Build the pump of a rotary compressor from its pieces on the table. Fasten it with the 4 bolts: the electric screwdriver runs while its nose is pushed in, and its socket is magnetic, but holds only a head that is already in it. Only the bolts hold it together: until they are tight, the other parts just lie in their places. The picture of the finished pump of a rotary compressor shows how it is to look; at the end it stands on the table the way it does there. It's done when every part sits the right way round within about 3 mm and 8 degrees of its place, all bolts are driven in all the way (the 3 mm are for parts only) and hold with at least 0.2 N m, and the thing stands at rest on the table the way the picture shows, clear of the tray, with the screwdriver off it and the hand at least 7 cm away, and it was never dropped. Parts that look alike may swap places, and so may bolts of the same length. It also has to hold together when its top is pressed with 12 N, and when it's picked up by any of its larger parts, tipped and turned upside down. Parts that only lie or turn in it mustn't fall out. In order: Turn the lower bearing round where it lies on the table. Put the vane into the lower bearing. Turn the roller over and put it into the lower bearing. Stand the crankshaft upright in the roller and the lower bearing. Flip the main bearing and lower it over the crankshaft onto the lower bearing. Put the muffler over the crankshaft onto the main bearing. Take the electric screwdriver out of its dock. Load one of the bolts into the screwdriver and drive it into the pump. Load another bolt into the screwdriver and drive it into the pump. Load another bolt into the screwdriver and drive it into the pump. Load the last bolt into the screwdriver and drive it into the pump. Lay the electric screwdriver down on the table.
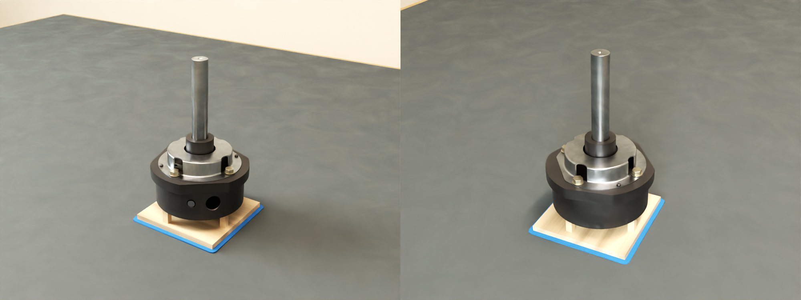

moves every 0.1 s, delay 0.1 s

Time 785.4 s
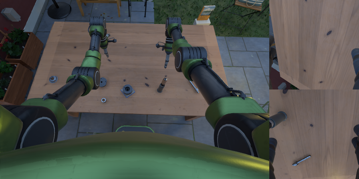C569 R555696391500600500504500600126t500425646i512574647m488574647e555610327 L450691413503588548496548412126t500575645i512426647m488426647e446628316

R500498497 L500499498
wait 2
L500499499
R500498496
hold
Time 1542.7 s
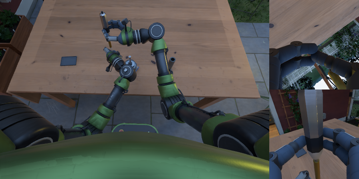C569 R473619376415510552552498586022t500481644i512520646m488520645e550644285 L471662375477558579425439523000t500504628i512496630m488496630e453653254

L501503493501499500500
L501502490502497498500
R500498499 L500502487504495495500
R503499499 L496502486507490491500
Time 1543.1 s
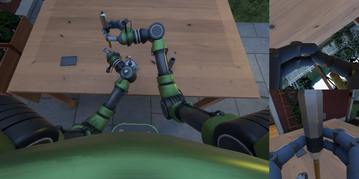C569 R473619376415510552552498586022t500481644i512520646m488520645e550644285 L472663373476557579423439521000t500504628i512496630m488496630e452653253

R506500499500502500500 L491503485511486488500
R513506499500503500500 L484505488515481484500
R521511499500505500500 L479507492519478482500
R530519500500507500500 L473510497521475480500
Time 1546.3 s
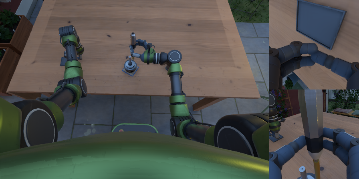C569 R505648375431511572572498569022t500481644i512520646m488520645e560652262 L393693382446582484579557523000t500504628i512496630m488496630e433634304

L479503506517468481500
L480504506517468481500
L481505505517468481500
L483505505516470482500
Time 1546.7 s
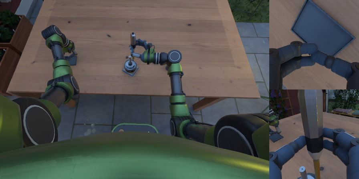C569 R505648375431511572572498569022t500481644i512520646m488520645e560652262 L387695385472595486573531561000t500504628i512496630m488496630e425632303

L485506504515472483500
R501499499 L488507503513476485500
L491510502510480488500
L494511500507486492500
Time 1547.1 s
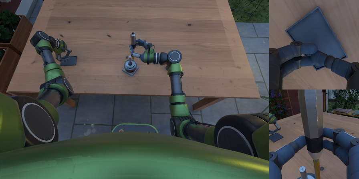C569 R505648375431511572572498569022t500481644i512520646m488520645e560652262 L383697387492600495556509583000t500504628i512496630m488496630e421632301

L497511500505492496500
L499509499503496498500
L500507499
hold
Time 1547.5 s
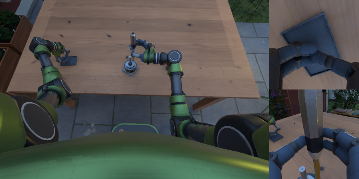C569 R505648375431511572572498569022t500481644i512520646m488520645e560652262 L381701388500600501545499590000t500504628i512496630m488496630e419633299

hold
L501500499
hold
hold
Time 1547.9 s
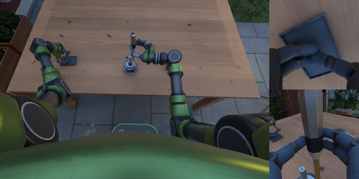C569 R505648375431511572572498569022t500481644i512520646m488520645e560652262 L381702388500600501544499590000t500504628i512496630m488496630e419633299

hold
hold
hold
hold
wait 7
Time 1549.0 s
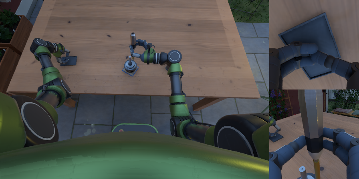C569 R505648375431511572572498569022t500481644i512520646m488520645e560652262 L381702388500600501544499590000t500504628i512496630m488496630e419633299

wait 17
Ri500480493
hold
hold
Ri500480492
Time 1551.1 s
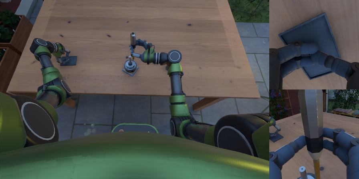C569 R505648375431511572572498569022t500481644i512520646m488520645e560652262 L381702388500600501544499590000t500504628i512496630m488496630e419633299

hold
hold
hold
hold
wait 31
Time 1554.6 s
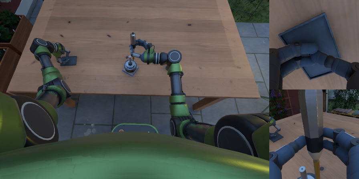C569 R505648375431511572572498569022t500481644i512520646m488520645e560652262 L381702388500600501544499590000t500504628i512496630m488496630e419633299

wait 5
L501500499
L501502499
L501503499
L501503499
L501503499
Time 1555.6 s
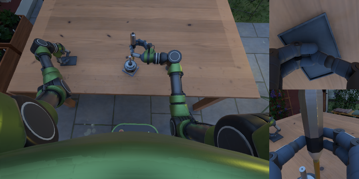C569 R505648375431511572572498569022t500481644i512520646m488520645e560652262 L381703388500600501544499590000t500504628i512496630m488496630e419633299

hold
hold
L501499499
Lt500499500i500501500
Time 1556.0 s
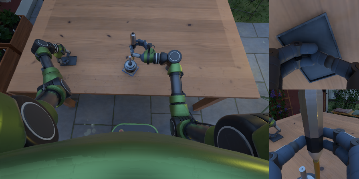C569 R505648375431511572572498569022t500481644i512520646m488520645e560652262 L381704388500600501544499590000t500504628i512496630m488496630e419632300

hold
Lt500498499i500502499
L501499499499500500500
Lt500499499i500501499m500501499
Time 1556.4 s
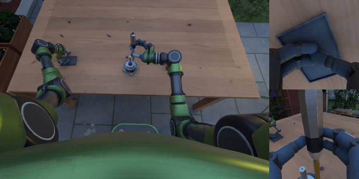C569 R505648375431511572572498569022t500481644i512520646m488520645e560652262 L381704388500600501544499590000t500504628i512496630m488496630e419632300

Lt500504501i500497500m500497500
Lt500507501i500494500m500494500
Lt500508501i500493500m500493500
hold
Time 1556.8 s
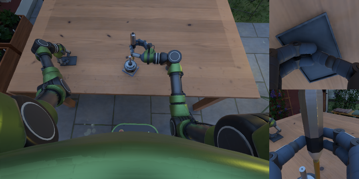C569 R505648375431511572572498569022t500481644i512520646m488520645e560652262 L381704388500600500544500590000t500508629i512493630m488493630e419632300

hold
hold
Lt500502500i500498500m500498500
Lt500502500m500498500
Lm500498500
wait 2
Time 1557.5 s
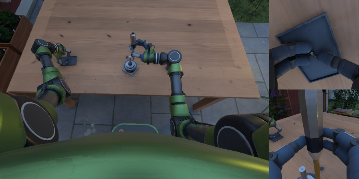C569 R505648375431511572572498569022t500481644i512520646m488520645e560652262 L381704388500600500544500590011t500514629i512487630m488487630e419632300

Li500499500
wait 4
L501497499
Ri500479492 L500495499
L500490499
L500484499501500500500
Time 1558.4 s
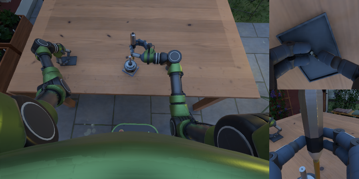C569 R505648375431511572572498569022t500481644i512520646m488520645e560652262 L381703388500600500544500590011t500514629i512486630m488487630e419632300

L501477499
L501473499
L502476499
L501482499
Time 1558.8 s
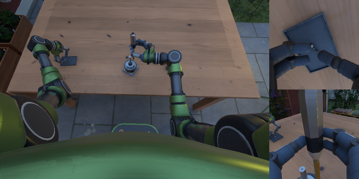C569 R505648375431511572572498569022t500481644i512520646m488520645e560652262 L381695388500600501544499590011t500514629i512486630m488487630e419633299

L501489499
hold
Rm500481493
hold
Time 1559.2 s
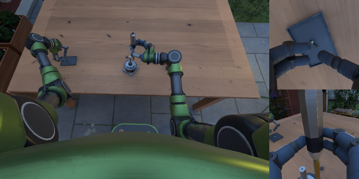C569 R505648375431511572572498569022t500481644i512520646m488520645e560652262 L381693388500600501545499590011t500514629i512486630m488487630e419633299

hold
Rm500480492
hold
hold
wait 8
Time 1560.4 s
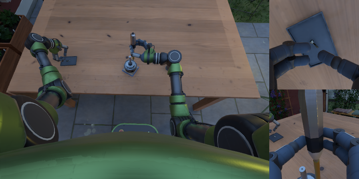C569 R505648375431511572572498569022t500481644i512520646m488520645e560652262 L381693388500600501545499590011t500514629i512486630m488487630e419633299

hold
hold
hold
hold
Ri500479491
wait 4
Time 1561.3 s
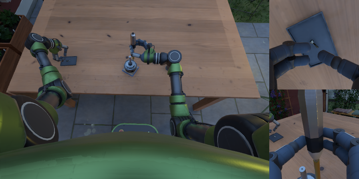C569 R505648375431511572572498569022t500481644i512520646m488520645e560652262 L381693388500600501545499590011t500514629i512486630m488487630e419633299

hold
hold
hold
hold
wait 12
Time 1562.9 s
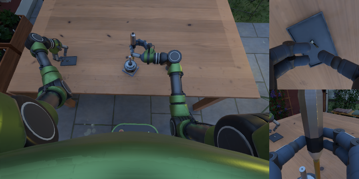C569 R505648375431511572572498569022t500481644i512520646m488520645e560652262 L381693388500600501545499590011t500514629i512486630m488487630e419633299

hold
hold
hold
hold
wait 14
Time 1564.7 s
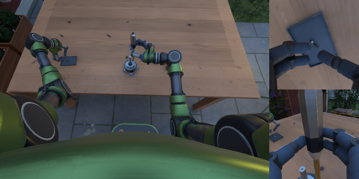C569 R505648375431511572572498569022t500481644i512520646m488520645e560652262 L381693388500600501545499590011t500514629i512486630m488487630e419633299

hold
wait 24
L501499499500501501500
L501499499500504501500
L501499498500508502500
